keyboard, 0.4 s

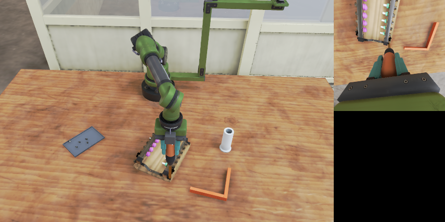R 9 703 578, -1 100 0, 100 1 -6, 32. Camera 884, 0 68 74, 100 0 0

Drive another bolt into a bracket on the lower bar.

> a1 f2 x16
